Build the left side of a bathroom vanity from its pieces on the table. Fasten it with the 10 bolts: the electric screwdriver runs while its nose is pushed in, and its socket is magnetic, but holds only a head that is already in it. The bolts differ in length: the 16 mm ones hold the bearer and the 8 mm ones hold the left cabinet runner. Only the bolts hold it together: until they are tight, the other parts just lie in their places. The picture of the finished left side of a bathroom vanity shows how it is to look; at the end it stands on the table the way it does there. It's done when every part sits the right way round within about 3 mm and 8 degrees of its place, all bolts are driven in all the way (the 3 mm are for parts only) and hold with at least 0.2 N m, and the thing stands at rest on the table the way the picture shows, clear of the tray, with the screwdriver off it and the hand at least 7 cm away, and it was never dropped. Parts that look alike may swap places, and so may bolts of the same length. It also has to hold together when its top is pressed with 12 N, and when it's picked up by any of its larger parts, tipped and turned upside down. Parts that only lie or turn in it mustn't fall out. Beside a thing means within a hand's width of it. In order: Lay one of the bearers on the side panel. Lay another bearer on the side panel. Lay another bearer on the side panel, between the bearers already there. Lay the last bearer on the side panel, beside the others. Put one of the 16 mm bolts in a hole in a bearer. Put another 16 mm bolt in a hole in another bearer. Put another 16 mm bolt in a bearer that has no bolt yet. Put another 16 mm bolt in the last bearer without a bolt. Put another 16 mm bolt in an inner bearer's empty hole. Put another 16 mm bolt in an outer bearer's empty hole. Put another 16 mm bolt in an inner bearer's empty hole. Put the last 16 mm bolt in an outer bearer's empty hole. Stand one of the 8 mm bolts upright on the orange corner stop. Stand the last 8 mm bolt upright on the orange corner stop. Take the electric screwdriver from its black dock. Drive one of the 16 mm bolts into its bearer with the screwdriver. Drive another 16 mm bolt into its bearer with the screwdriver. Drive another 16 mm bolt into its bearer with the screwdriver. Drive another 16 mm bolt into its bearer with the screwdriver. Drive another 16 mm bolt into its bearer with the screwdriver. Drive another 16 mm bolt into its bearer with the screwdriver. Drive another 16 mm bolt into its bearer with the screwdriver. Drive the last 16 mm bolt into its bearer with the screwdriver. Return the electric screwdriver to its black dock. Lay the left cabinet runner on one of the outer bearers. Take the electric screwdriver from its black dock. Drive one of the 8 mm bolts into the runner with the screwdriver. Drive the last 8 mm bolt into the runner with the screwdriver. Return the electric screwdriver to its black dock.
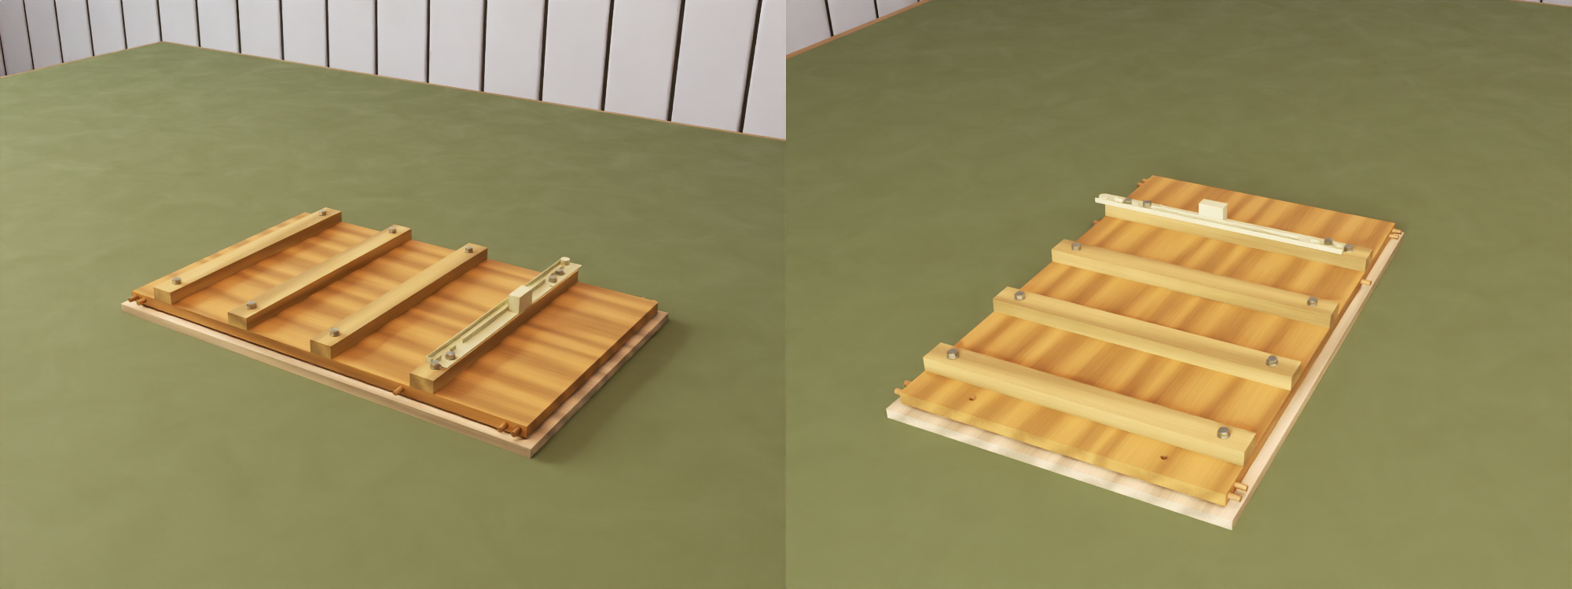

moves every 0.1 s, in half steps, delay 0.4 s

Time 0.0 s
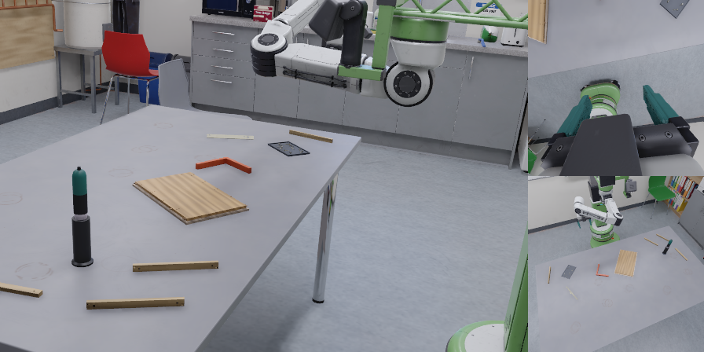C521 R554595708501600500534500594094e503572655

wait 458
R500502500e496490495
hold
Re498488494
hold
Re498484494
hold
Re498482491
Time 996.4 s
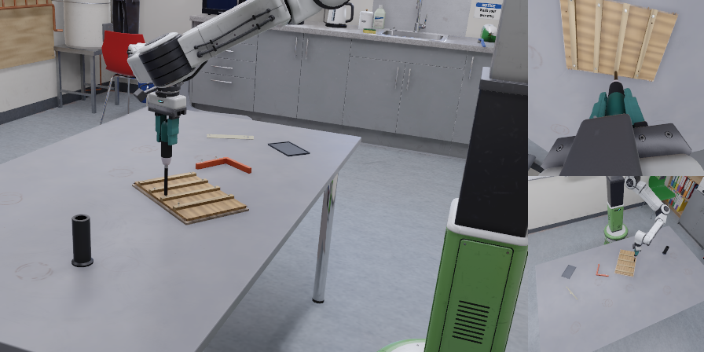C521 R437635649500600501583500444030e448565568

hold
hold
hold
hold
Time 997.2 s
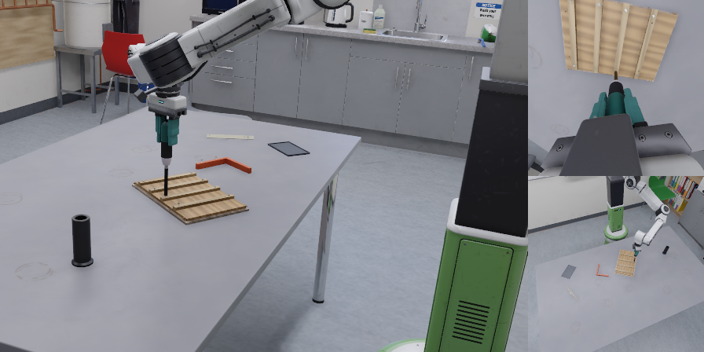C521 R437636649500600501583500444030e448565568

hold
hold
hold
hold
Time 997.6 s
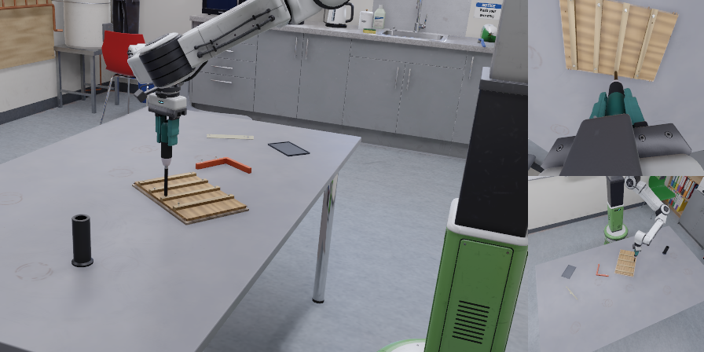C521 R437636649500600501583500444030e448565568

R500508500
hold
hold
hold
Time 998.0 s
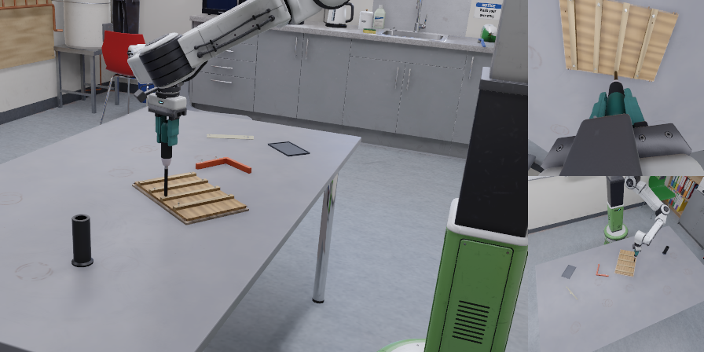C521 R437636649500600501583500444030e448565568

R500508500
hold
hold
hold
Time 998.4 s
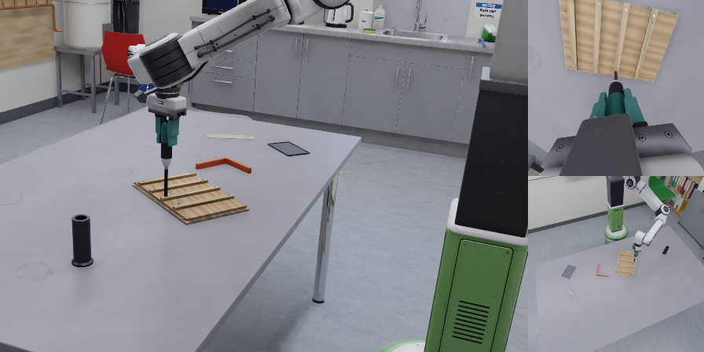C521 R437636649500600501583500444030e448565568

hold
R502508499
hold
hold
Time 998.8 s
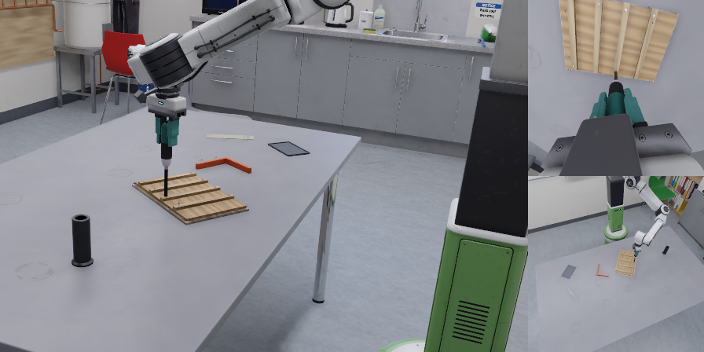C521 R437636649500600501583500444030e448565568

hold
R500508500
hold
hold
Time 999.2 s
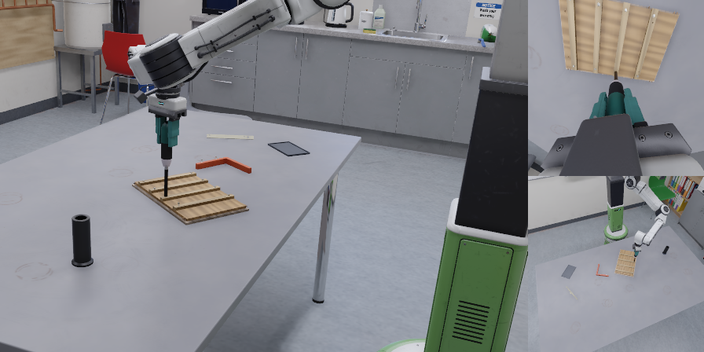C521 R437637649500600501583501444030e448566568

R500506500
hold
hold
hold
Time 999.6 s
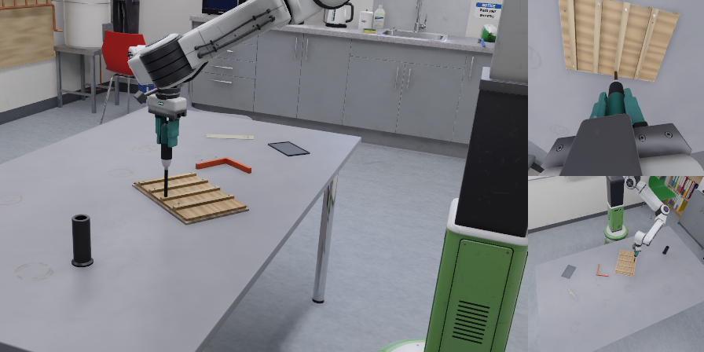C521 R437637649500600501583500445029e448566568

hold
hold
R500502500
R500498500
